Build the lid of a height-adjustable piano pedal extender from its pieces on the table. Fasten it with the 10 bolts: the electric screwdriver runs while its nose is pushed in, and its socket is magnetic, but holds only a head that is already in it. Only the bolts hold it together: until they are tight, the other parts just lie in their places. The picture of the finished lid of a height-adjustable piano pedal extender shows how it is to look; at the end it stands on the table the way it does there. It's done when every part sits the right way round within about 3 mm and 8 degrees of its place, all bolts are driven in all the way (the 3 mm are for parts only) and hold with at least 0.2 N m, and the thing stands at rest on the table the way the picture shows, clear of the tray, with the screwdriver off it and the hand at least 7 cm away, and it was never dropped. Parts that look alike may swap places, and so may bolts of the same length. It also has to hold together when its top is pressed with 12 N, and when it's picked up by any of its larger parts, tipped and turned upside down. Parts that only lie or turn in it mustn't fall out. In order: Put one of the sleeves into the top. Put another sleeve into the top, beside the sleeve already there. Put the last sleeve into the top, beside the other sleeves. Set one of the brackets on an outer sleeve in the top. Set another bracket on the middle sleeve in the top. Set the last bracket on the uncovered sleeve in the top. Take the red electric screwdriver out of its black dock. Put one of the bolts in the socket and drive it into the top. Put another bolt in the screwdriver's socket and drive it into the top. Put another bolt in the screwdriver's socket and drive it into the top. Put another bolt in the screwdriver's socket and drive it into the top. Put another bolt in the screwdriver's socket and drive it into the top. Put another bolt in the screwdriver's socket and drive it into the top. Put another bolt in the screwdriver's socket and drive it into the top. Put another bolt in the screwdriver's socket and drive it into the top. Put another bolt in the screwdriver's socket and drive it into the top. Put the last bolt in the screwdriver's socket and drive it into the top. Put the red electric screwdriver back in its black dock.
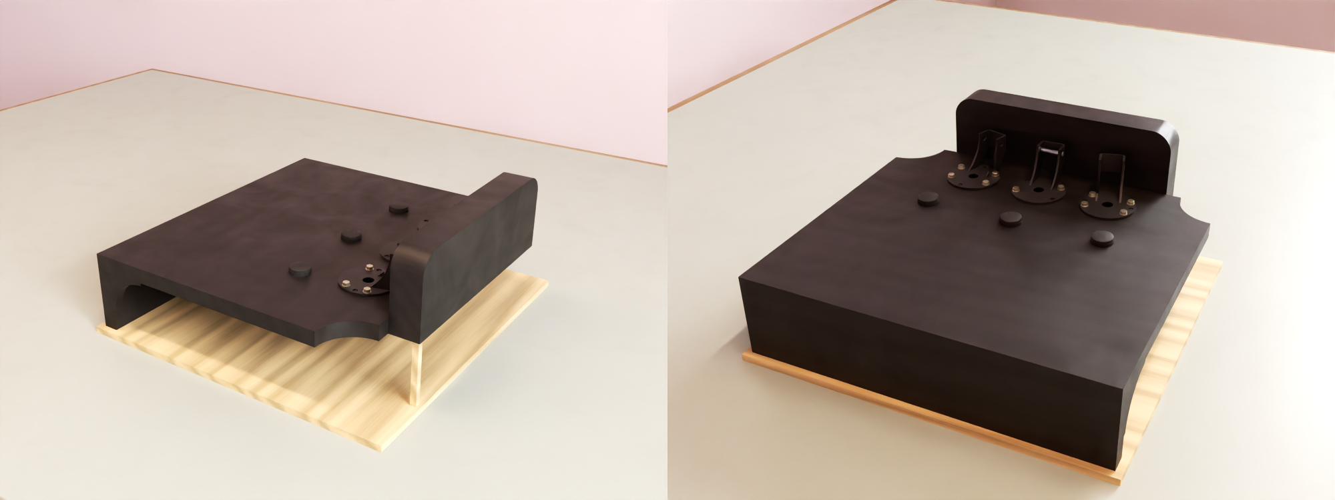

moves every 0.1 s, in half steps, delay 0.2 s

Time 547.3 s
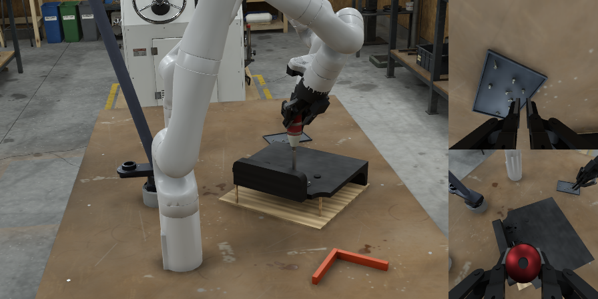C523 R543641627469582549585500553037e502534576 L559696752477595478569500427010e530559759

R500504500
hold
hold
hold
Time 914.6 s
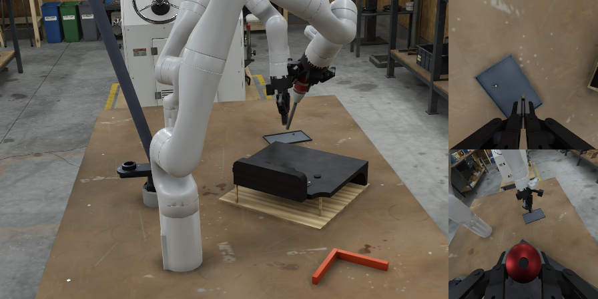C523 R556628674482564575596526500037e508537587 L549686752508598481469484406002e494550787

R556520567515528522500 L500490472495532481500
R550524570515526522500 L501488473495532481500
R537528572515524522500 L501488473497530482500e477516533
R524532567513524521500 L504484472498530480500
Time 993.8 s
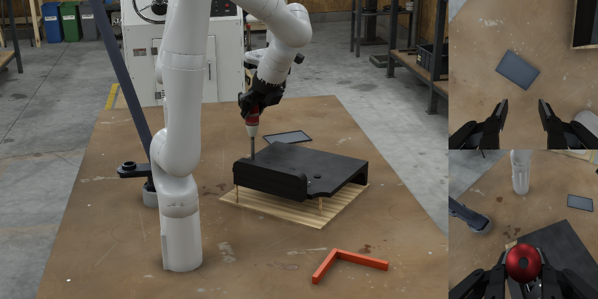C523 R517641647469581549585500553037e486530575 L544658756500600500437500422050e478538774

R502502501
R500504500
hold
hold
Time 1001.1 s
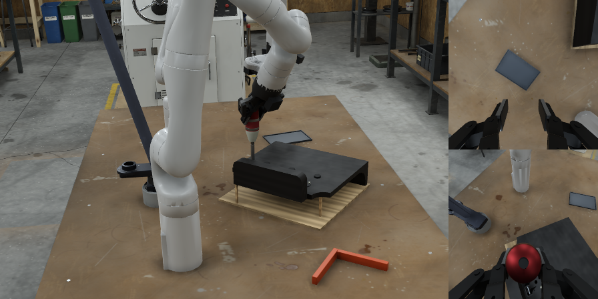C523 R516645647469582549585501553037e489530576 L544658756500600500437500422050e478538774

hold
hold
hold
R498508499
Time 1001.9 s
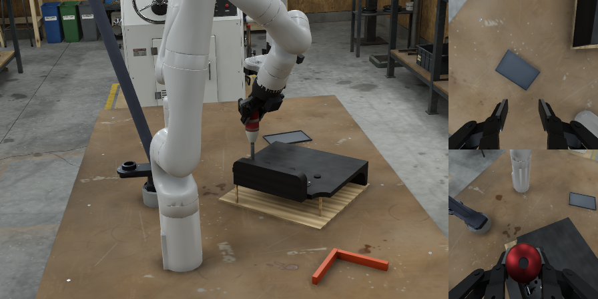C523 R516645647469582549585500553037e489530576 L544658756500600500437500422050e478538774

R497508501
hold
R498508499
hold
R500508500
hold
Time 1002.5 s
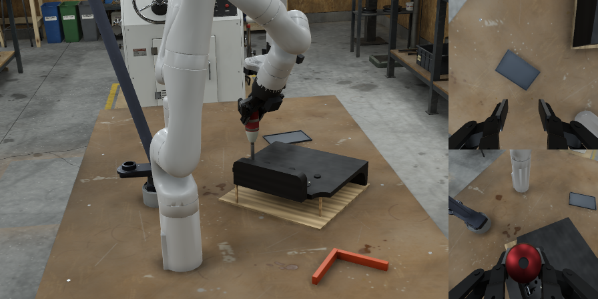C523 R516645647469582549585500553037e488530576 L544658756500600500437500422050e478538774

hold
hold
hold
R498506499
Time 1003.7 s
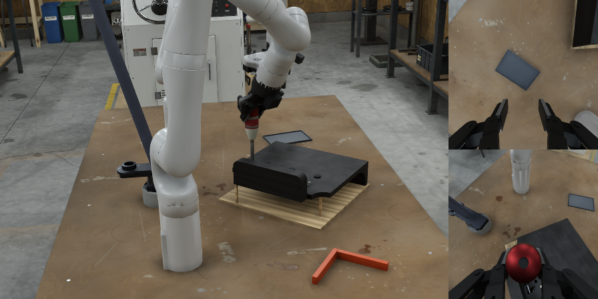C523 R516642647469581549585500553037e486530575 L544658756500600500437500422050e478538774

R500486500
R497490501
R500492500
R500496500
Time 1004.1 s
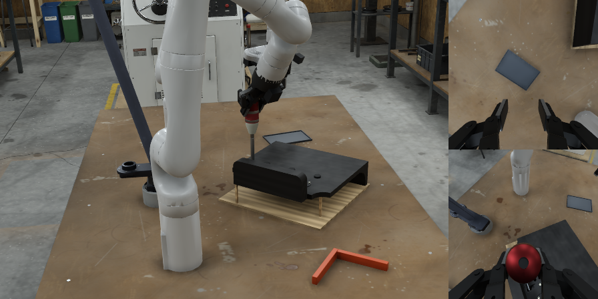C523 R516639647469582549585500553037e485529574 L544658756500600500437500422050e478538774

hold
hold
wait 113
R502494501
R503488499
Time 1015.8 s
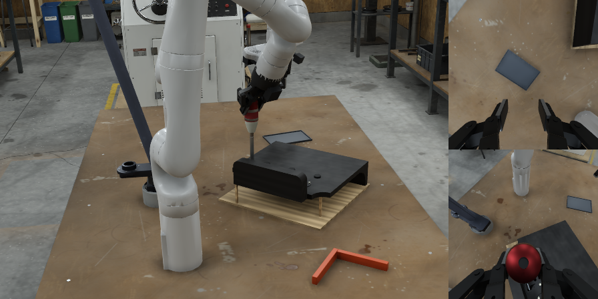C523 R516638647469581549585500553037e484529574 L544658756500600500437500422050e478538774

R512474495498496499500
R525462489498490496500
R540450474497484494500
R553444459497478494500
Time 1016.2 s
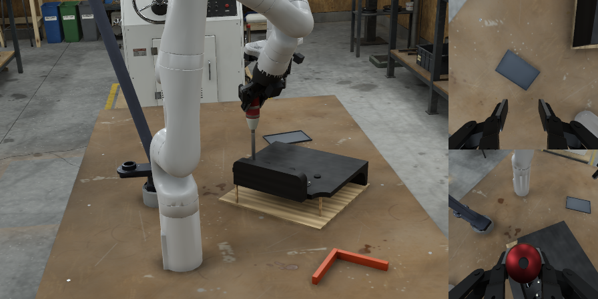C523 R518634647469582548584500554037e484529574 L544658756500600500437500422050e478538774

R561446441495474493500
R558456423495472493500
R552464410496472491500
R548470400495470493500
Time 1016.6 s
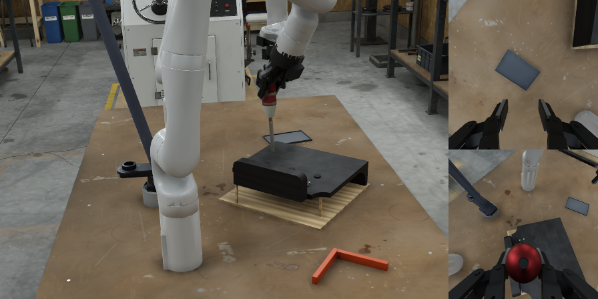C523 R529623636467586540574497567037e486530574 L544658756500600500437500422050e478538774

R542476398494470494500
R535482398494470494500
R531484398494468494500
R528482394496468495500
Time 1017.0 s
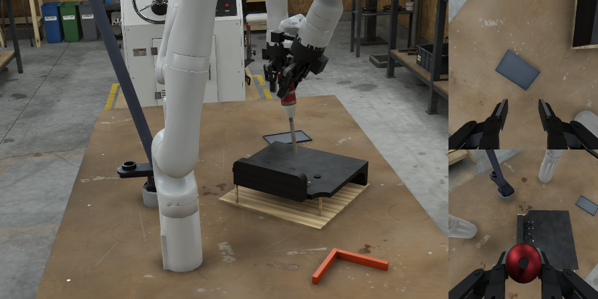C523 R538617615465589530558496582037e491531573 L544658756500600500437500422050e478538774

R526484393495470497500
R522490393495470497500
R520496392495468497500e523506497
R520496387495468497500
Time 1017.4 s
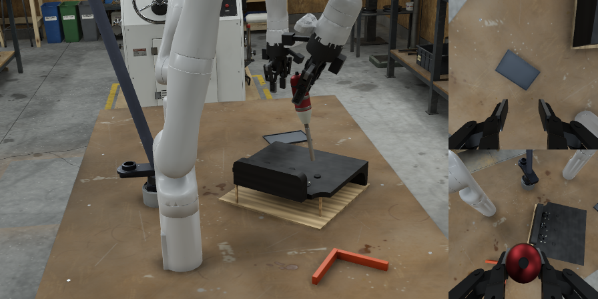C523 R544614593463591519538496593037e495531571 L544658756500600500437500422050e478538774

R519496386496468500500
R516498387496470500500
R512498390495470501500
R513498388495468501500
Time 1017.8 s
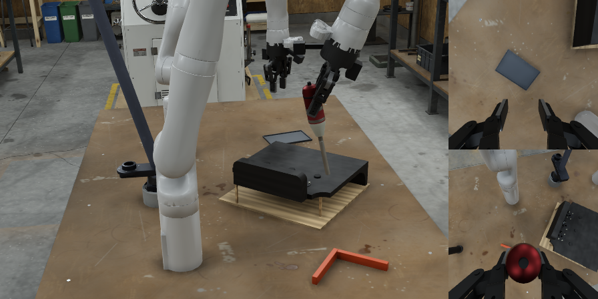C523 R547613570461592508515498599037e500533569 L544658756500600500437500422050e478538774

R513500388495468501500
R511500391495470501500
R509502392495470501500
R505506390495468504500
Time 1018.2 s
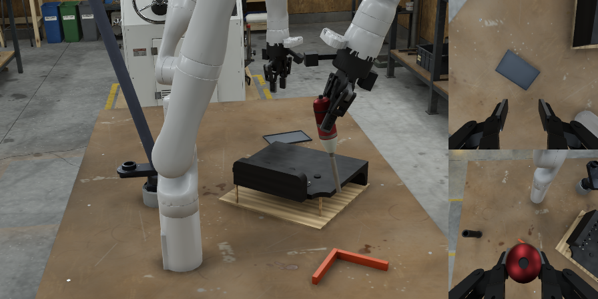C523 R550613546460591496493501600037e505534565 L544658756500600500437500422050e478538774

R501510390495468504500
R500512392495470504500
R496512390494470506500
R499516389496468507500
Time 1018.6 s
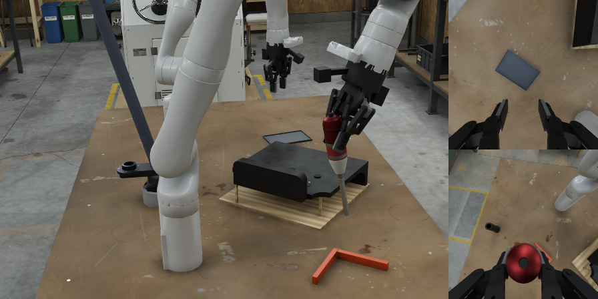C523 R551615523459590484470503595037e509536560 L544658756500600500437500422050e478538774

R498520391496468507500
R496520390495470509500
R489526395495470509500
R479536400495470509500
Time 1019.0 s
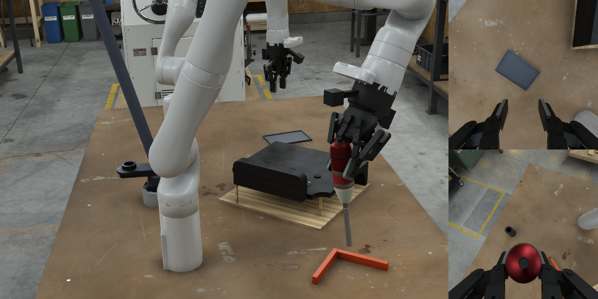C523 R550619500459587473450503586037e512538555 L544658756500600500437500422050e478538774

R472550412495472509500
R467564428495474509500
R466576451496480507500
R472584472497486505500
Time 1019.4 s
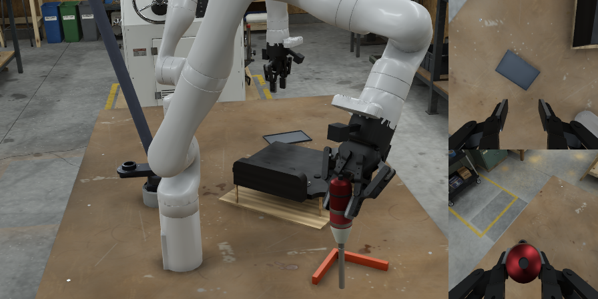C523 R545628480460584463433501574037e513539549 L544658756500600500437500422050e478538774

R483590490499492502500
R494596503
R500584504
R502568504
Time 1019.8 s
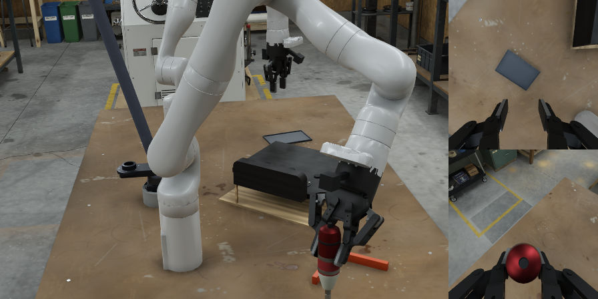C523 R540647474460582458427499568037e515541546 L544658756500600500437500422050e478538774

R501548503
R501532503
R501518503
R500510500
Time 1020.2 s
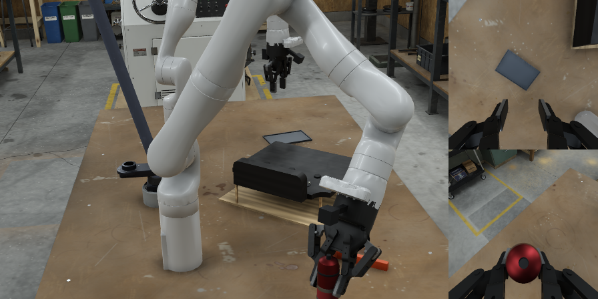C523 R540660475460582458427499568037e521545543 L544658756500600500437500422050e478538774

hold
hold
R503498499
hold
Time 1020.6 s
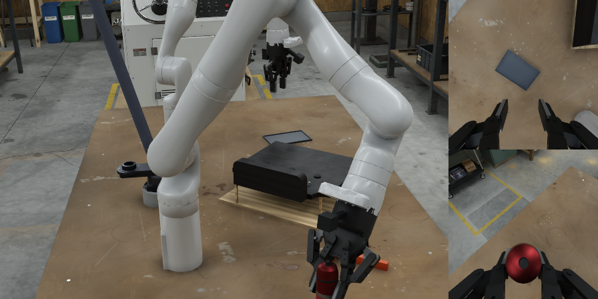C523 R540663475460582458427499568037e523546543 L544658756500600500437500422050e478538774

hold
hold
R503500499498500499533
hold
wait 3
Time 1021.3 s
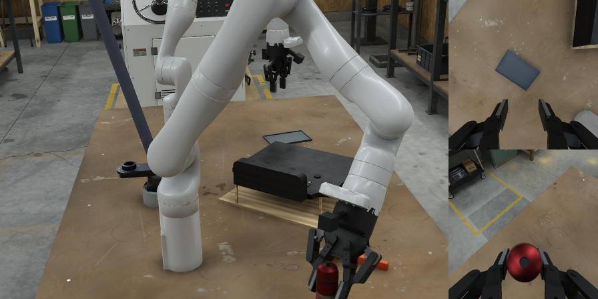C523 R540663475460582458427500568056e523546543 L544658756500600500437500422050e478538774

hold
hold
R501496503
R501490505
R510482510
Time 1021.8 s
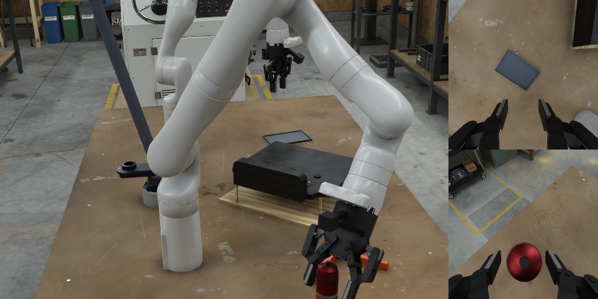C523 R540663475460582458427500568070e523546543 L544658756500600500437500422050e478538774

R514474515
R520464521
R519458523
R520458521
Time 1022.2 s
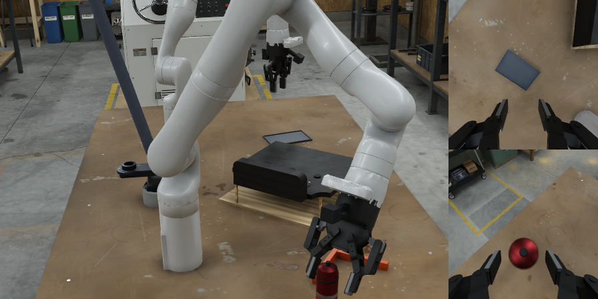C523 R542659477461582458427500568070e522545544 L544658756500600500437500422050e478538774

R515464518
R513474514
R508486509
R502494504
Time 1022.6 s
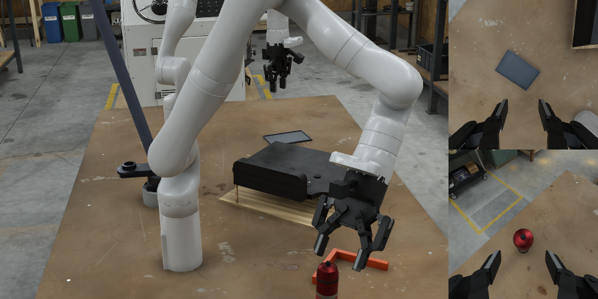C523 R546650481461582458427500568070e519543548 L544658756500600500437500422050e478538774

hold
hold
hold
hold
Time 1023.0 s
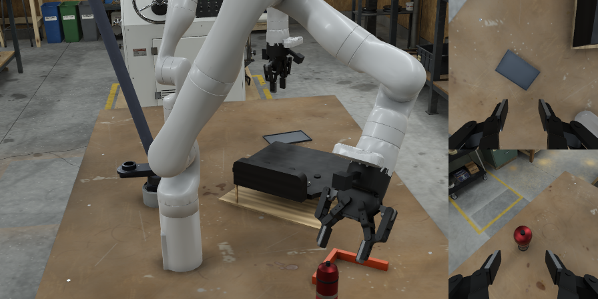C523 R547648483460582458427500568070e519543548 L544658756500600500437500422050e478538774

hold
hold
hold
hold
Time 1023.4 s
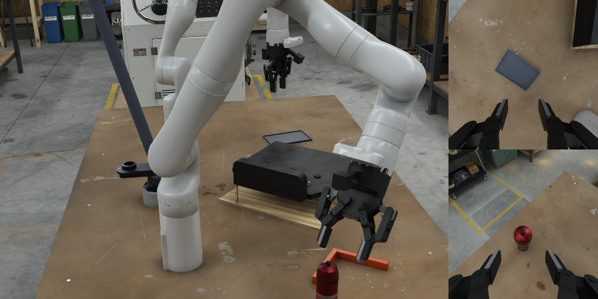C523 R547648483460582458427500568070e519543548 L544658756500600500437500422050e478538774

hold
hold
hold
hold
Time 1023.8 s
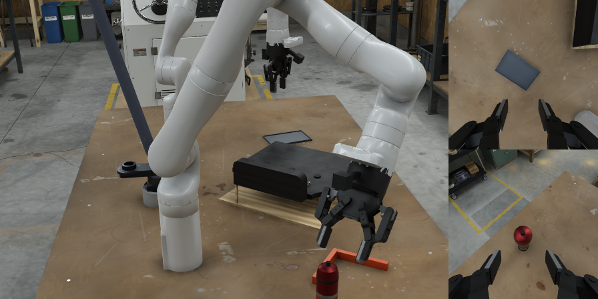C523 R547648483460582458427500568070e519543548 L544658756500600500437500422050e478538774

done
